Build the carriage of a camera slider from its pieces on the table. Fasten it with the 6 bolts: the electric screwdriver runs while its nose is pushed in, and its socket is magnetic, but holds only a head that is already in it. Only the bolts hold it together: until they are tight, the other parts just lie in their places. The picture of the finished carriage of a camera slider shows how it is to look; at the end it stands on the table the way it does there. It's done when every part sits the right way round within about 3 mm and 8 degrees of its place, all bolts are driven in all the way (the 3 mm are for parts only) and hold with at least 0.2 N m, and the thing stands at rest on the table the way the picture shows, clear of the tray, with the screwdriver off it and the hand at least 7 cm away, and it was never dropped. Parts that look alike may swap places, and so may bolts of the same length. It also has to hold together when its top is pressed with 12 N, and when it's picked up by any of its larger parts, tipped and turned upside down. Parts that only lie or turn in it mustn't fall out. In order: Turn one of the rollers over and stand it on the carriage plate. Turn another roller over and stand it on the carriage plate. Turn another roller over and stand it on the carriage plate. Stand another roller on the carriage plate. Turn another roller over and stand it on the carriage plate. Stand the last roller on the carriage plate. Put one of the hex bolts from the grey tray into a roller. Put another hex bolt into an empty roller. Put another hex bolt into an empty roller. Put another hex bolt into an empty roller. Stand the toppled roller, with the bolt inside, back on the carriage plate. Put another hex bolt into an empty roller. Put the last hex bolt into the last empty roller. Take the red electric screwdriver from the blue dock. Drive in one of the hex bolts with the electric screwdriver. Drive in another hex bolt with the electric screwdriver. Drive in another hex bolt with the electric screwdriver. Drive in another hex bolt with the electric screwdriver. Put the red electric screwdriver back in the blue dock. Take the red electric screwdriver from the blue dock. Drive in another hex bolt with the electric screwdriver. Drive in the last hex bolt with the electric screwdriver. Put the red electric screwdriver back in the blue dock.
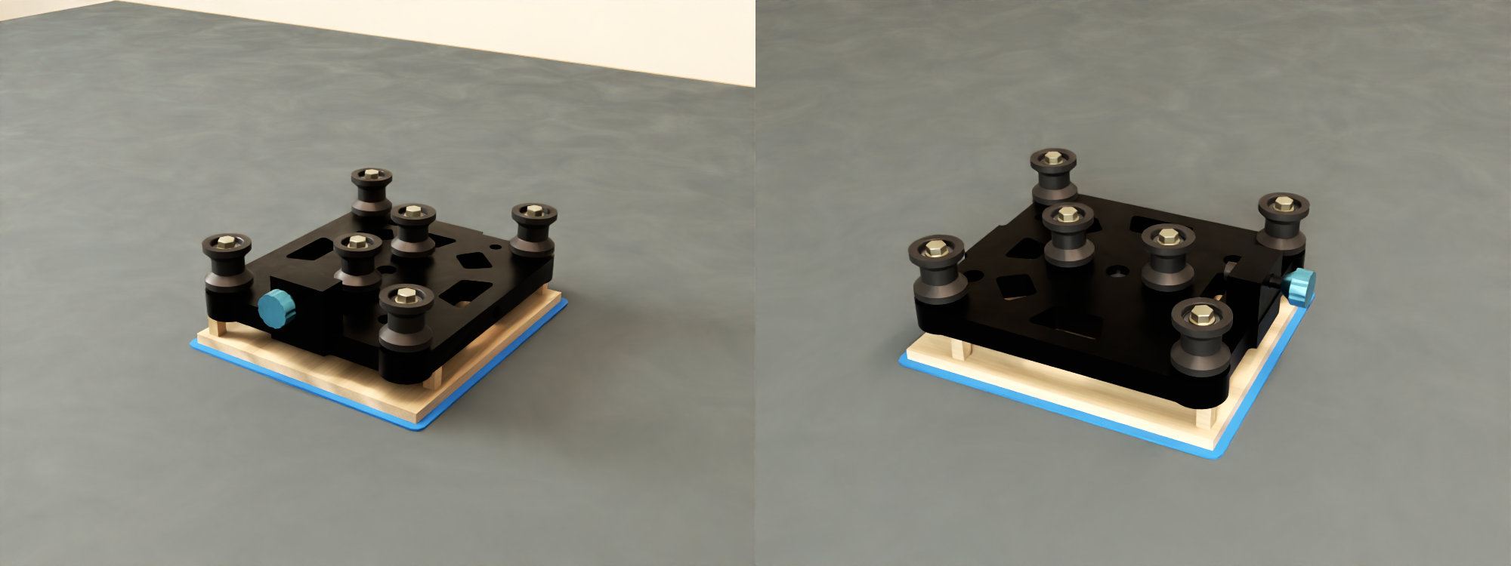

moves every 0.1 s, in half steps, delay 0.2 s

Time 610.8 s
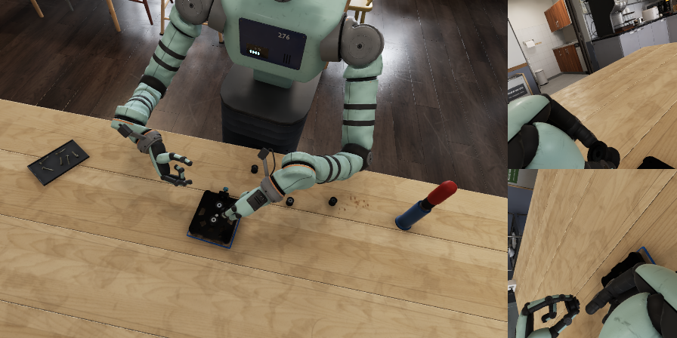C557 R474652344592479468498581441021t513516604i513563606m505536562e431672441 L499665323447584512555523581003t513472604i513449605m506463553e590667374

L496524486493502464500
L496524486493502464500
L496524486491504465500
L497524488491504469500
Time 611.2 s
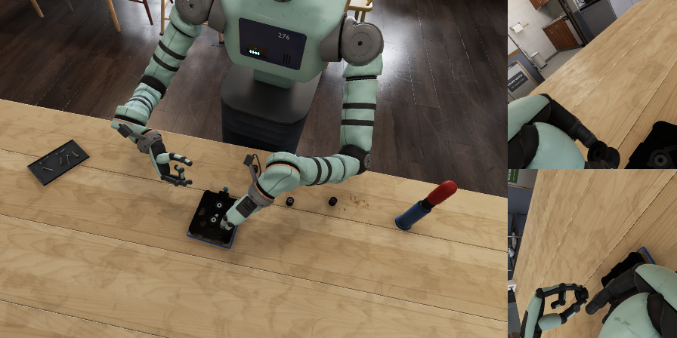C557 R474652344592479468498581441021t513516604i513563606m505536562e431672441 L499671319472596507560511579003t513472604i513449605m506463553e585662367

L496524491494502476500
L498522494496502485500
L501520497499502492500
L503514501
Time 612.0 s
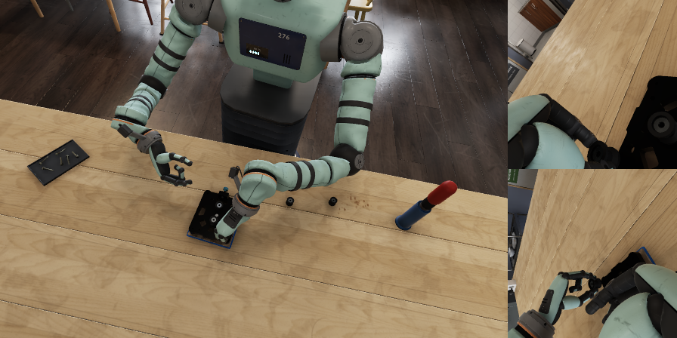C557 R474652344592479468498581441021t513516604i513563606m505536562e431672441 L499681316499600502564499577003t513472604i513449605m506463553e578658364

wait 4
Li501509497
hold
hold
hold
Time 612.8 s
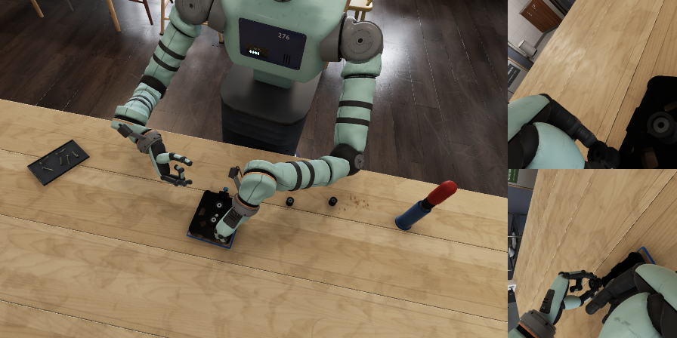C557 R474652344592479468498581441021t513516604i513563606m505536562e431672441 L499681316499600502564500577003t513472604i513449605m506463553e578658364

Li501508497
L503500501
L503502501
L503506501
L503510501
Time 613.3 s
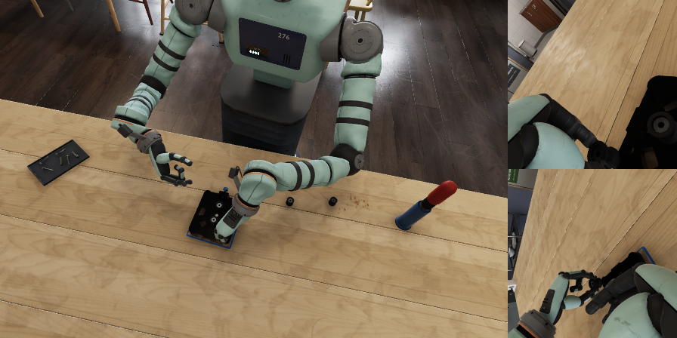C557 R474652344592479468498581441021t513516604i513563606m505536562e431672441 L499681316499600501564500577003t513472604i513450605m506463553e579658365

L501510502
L501508502
hold
L503500501
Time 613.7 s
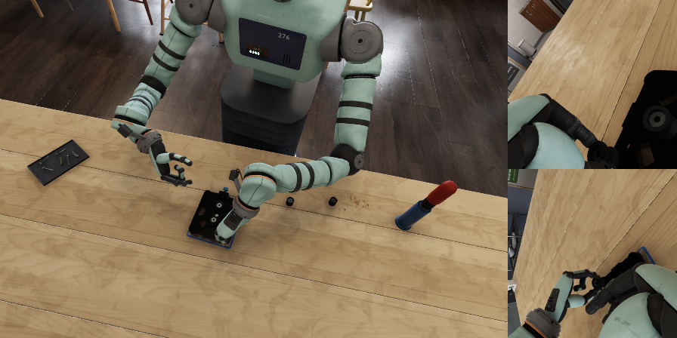C557 R474652344592479468498581441021t513516604i513563606m505536562e431672441 L499684316499600502564500577003t513472604i513450605m506463553e579659365

hold
hold
hold
hold
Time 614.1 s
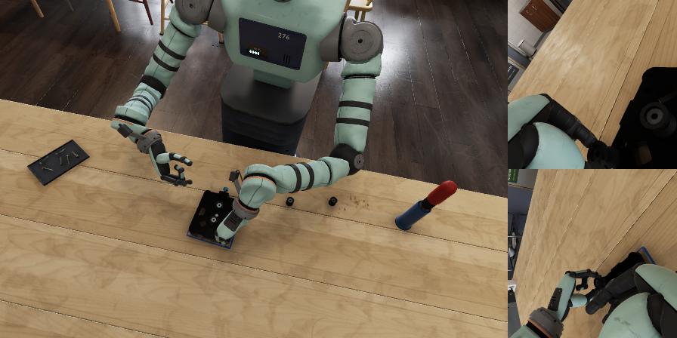C557 R474652344592479468498581441021t513516604i513563606m505536562e431672441 L499685315499600502564500577003t513472604i513450605m506463553e579659365

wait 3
Lt502492498
hold
hold
Lt500495499i500504499
Lt499500500i500501500
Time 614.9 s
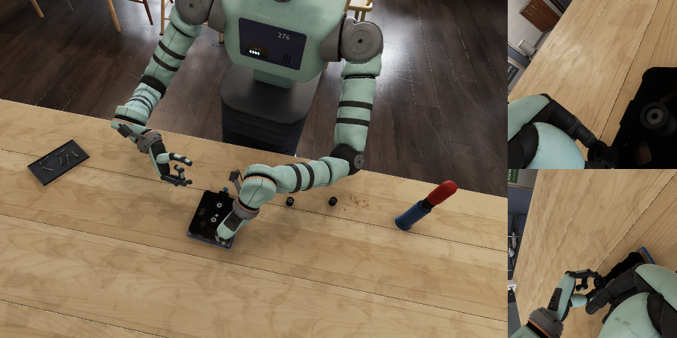C557 R474652344592479468498581441021t513516604i513563606m505536562e431672441 L499685315499600502564500577003t514472605i513450605m506463553e579659365

Lt499501500i500499500
Lt500502500i500499500
Lt500502500i500498500
Lt500502500i500497500
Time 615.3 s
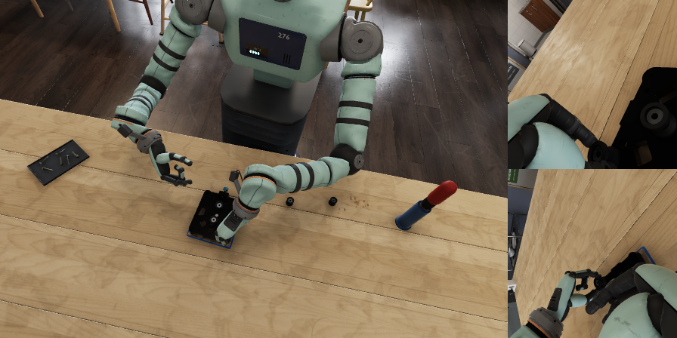C557 R474652344592479468498581441021t513516604i513563606m505536562e431672441 L499685315499600502564500577005t513473605i513448605m506463553e579659365

Lt500507500i500493500m500501502
L501496502m500501506
hold
Lm499500505
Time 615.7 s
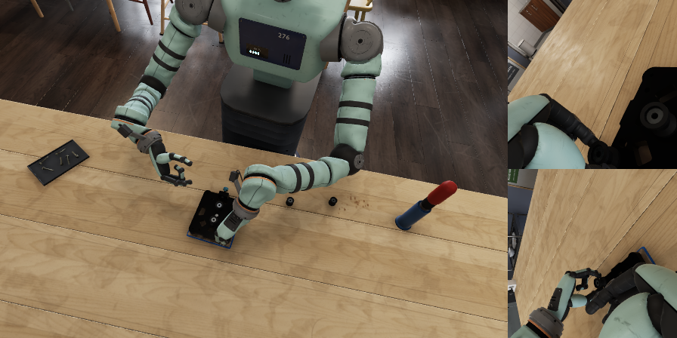C557 R474652344592479468498581441021t513516604i513563606m505536562e431672441 L499685315499600502564500577010t513477605i513445605m506463553e579659365

Lm499500504
hold
Lt500493500i500504500
L501492502t500494500
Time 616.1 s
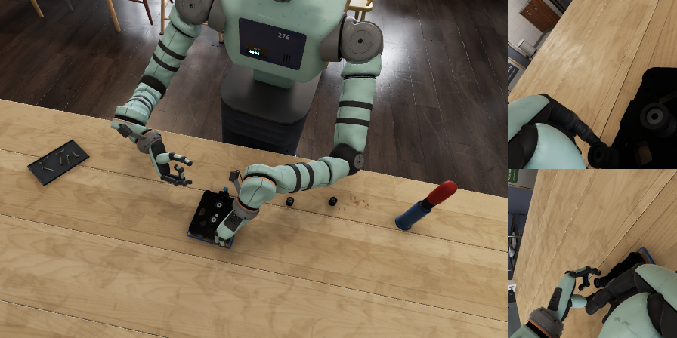C557 R474652344592479468498581441021t513516604i513563606m505536562e431672441 L499685315499600502564500577016t513481605i513441605m505464560e579659365

L501486502t500501500i500499500
L503478501
L503468501
L501458502
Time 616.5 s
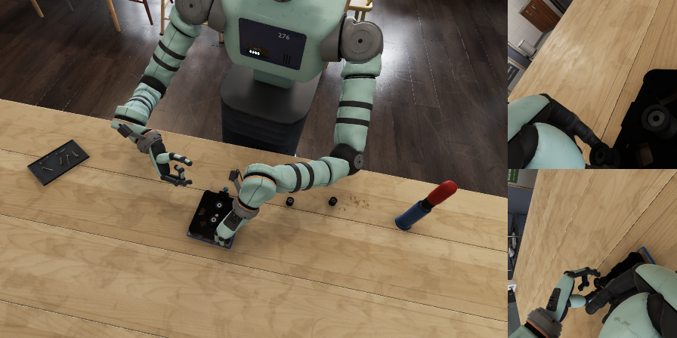C557 R474652344592479468498581441021t513516604i513563606m505536562e431672441 L499684315499600502564500577011t513477605i513443605m505464562e579659365

L501456502
L503462501
L503470503
L502482504
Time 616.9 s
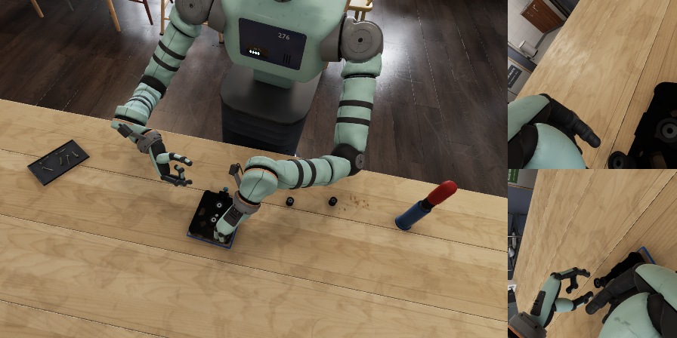C557 R474652344592479468498581441021t513516604i513563606m505536562e431672441 L499676315499600501564500577016t513481605i513440605m505464562e578656363

L501490502
hold
hold
hold
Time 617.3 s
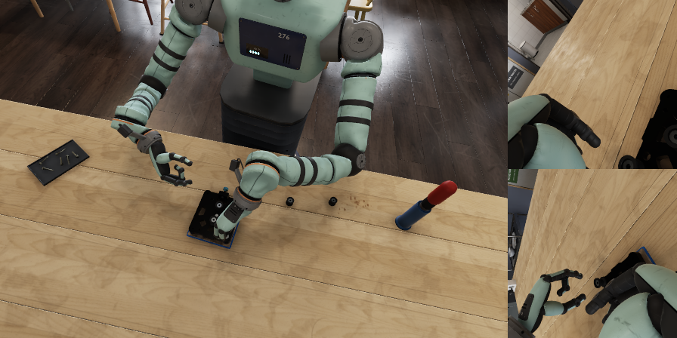C557 R474652344592479468498581441021t513516604i513563606m505536562e431672441 L499672316499600501564500577016t513481605i513440605m505464562e578655362

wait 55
L506496504
L510498509500502500500t500502500i500498500
L525498518500506500500t500503500i500497500
L540498527500508500500
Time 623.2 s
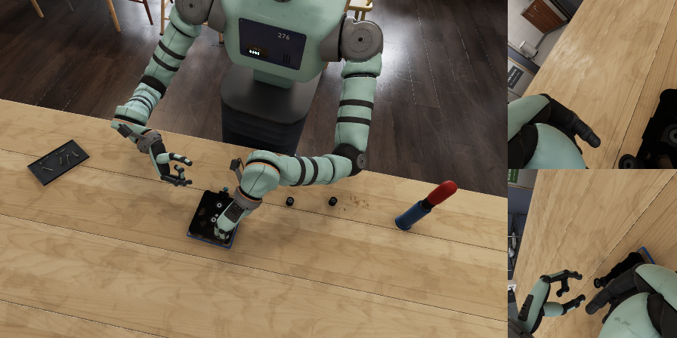C557 R474652344592479468498581441021t513516604i513563606m505536562e431672441 L499672316499600501564500577016t513481605i513440605m505464562e578655362

L557500537500512500500
L570500546500516500500
L576502550502516499500
L578502549502516499500
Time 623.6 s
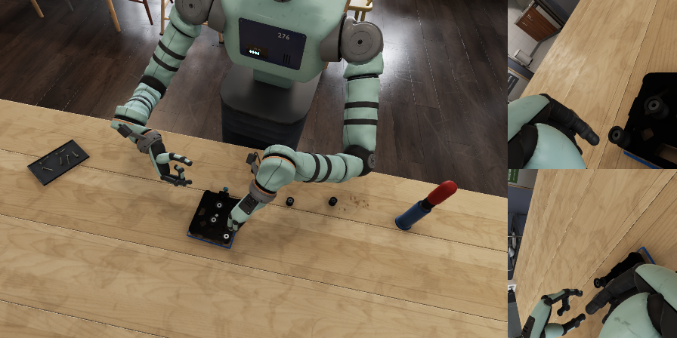C557 R474652344592479468498581441021t513516604i513563606m505536562e431672441 L507673321499600501568500573020t513483605i513437605m505464562e587658364

L580502549502518499500
L578500551502518499500
L577500552502518499500e577500539
L573500549502516499500
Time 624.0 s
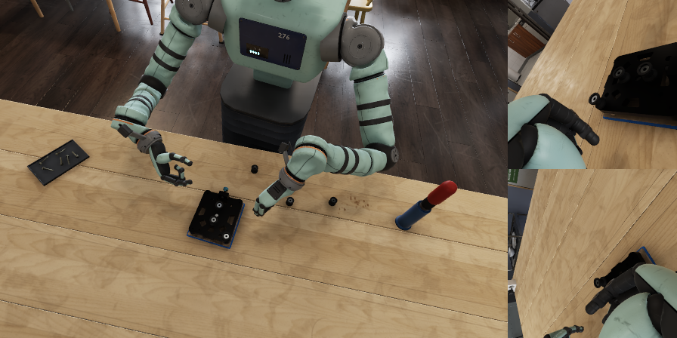C557 R474652344592479468498581441021t513516604i513563606m505536562e431672441 L526674333499600501578500562020t513484605i513437605m505464562e605661371

L564500542502514499500
L551498533501512497500
L533498521
L517498510502504499500
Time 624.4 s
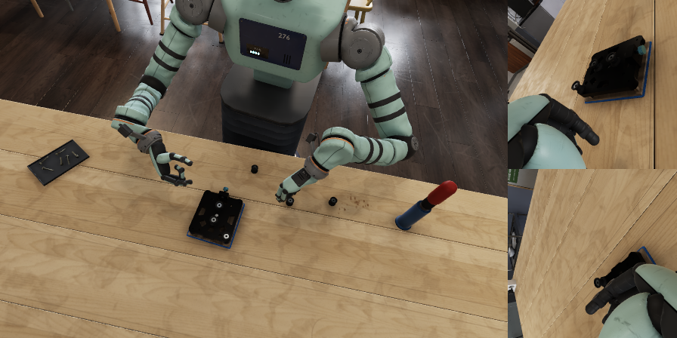C557 R474652344592479468498581441021t513516604i513563606m505536562e431672441 L540674343499600501585501553020t513484605i513437605m505464562e622660380

L507496506
L503496503
hold
hold
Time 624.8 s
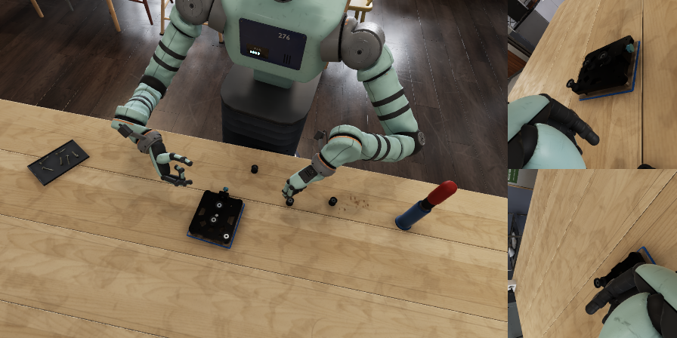C557 R474652344592479468498581441021t513516604i513563606m505536562e431672441 L544674345499600502586500551020t513484605i513437605m505464562e627659383

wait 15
L499502503
L500506504
L502518506e494518516
L503532507
L502540510
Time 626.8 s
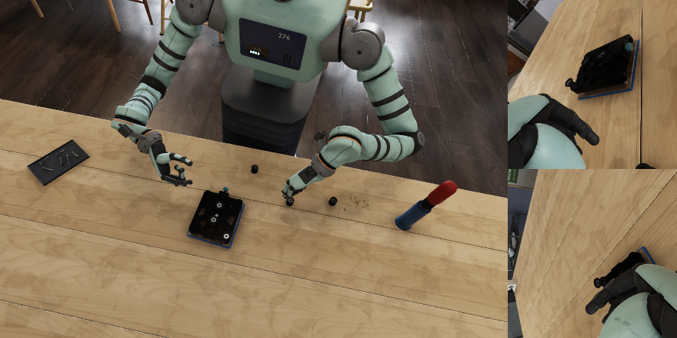C557 R474652344592479468498581441021t513516604i513563606m505536562e431672441 L544675345499600502586500551020t513484605i513437605m505464562e627659383

L503544512
L503542507
L502536504
L502528504
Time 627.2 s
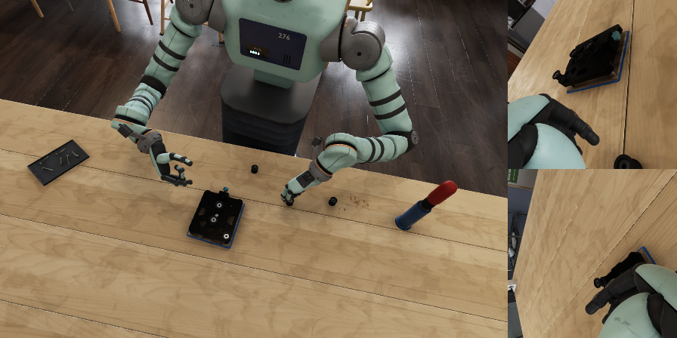C557 R474652344592479468498581441021t513516604i513563606m505536562e431672441 L544684346499600502586500551020t513484605i513437605m505464562e626664390

L502522504
L501512502e491510510
L500504500
hold
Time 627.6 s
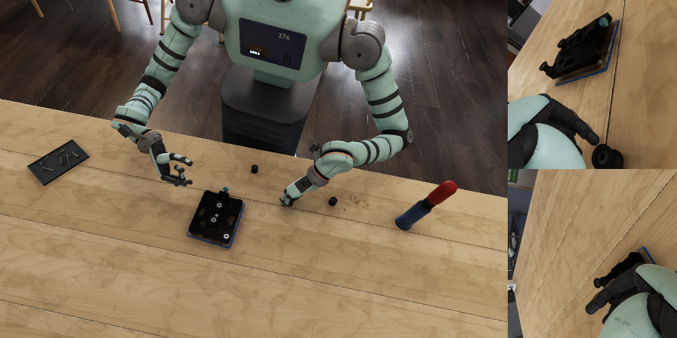C557 R474652344592479468498581441021t513516604i513563606m505536562e431672441 L545691347499600502586500551020t513484605i513437605m505464562e626667394

L499498503
Lt500496500i500502500
Lt500493500i500505500
hold
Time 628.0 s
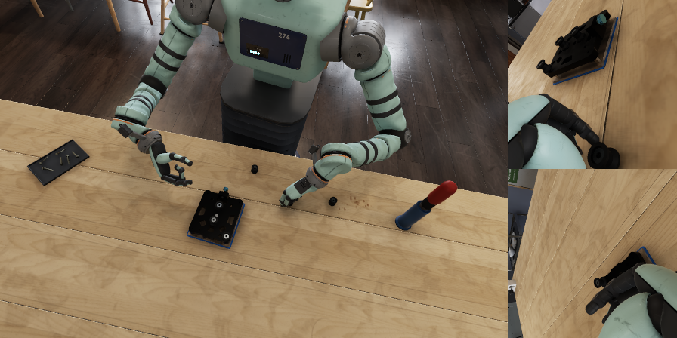C557 R474652344592479468498581441021t513516604i513563606m505536562e431672441 L544692347499600502586500551020t513484605i513437605m505464562e625668395

Lt500494500i500505500
L501498502t500495500i500505500
Lt500495500i500505500
Lt500494500i500505500
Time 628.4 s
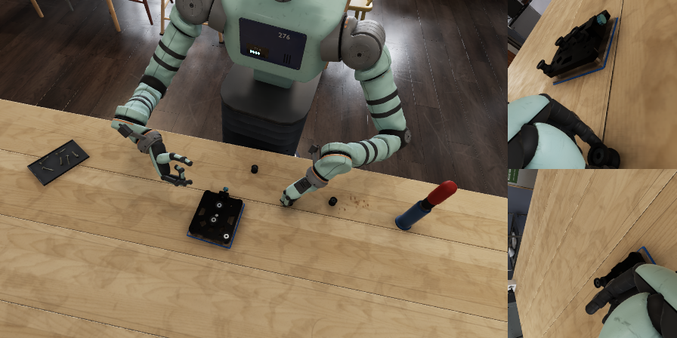C557 R474652344592479468498581441021t513516604i513563606m505536562e431672441 L544692347499600502586500551010t513476605i513443605m505464562e625668395

Lt500494500i500505500
Lt500498499i500502499
Lt500494498i500506498
Lt501491496i501509497m500500497
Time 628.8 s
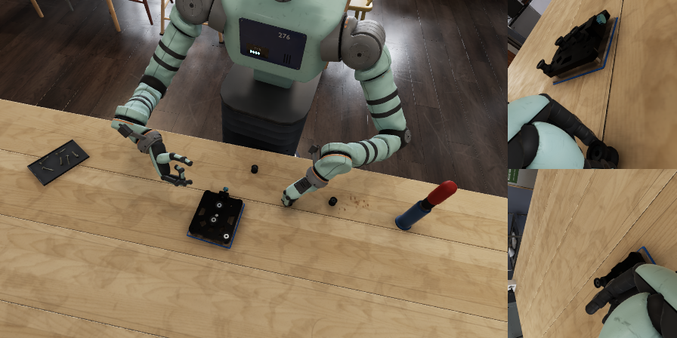C557 R474652344592479468498581441021t513516604i513563606m505536562e431672441 L544692347499600502586500551004t513472605i513446606m505464562e625668395

hold
hold
Lt500492498m500500497
hold
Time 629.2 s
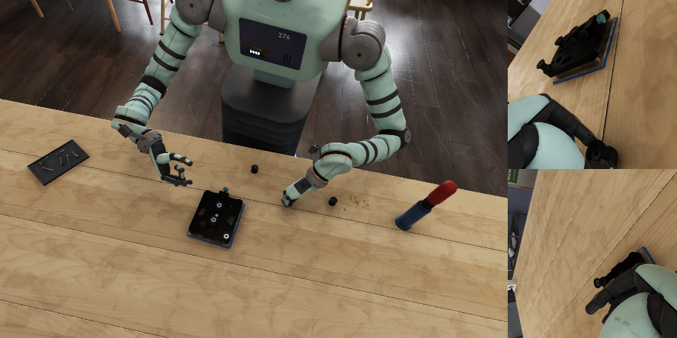C557 R474652344592479468498581441021t513516604i513563606m505536562e431672441 L544692347499600502586500551003t513471604i513447605m505464560e625668395

Lm500500497
hold
Lm500500498
Lm500500498
hold
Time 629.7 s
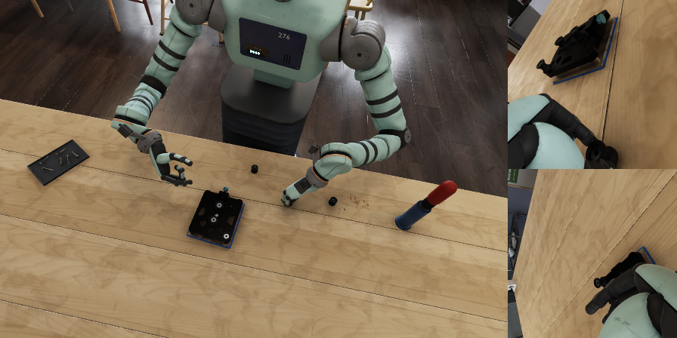C557 R474652344592479468498581441021t513516604i513563606m505536562e431672441 L544692347499600502586500551003t513471604i513447605m505464555e625668395

Lm500499498
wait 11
L501496502
L501492502
L498488501
L494480501
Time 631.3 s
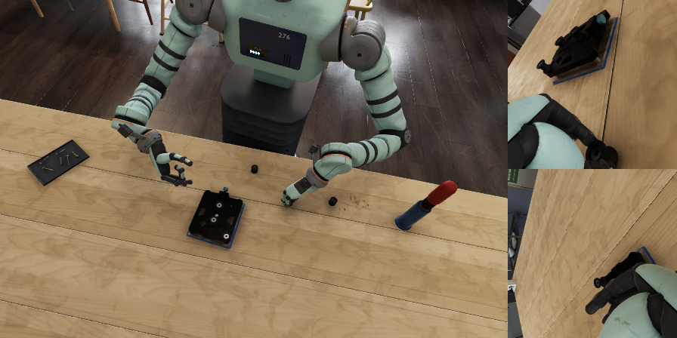C557 R474652344592479468498581441021t513516604i513563606m505536562e431672441 L545692347499600502586500551003t513471604i513447605m505463553e625668395

L487474501
L471468499
L454466498
L435470495
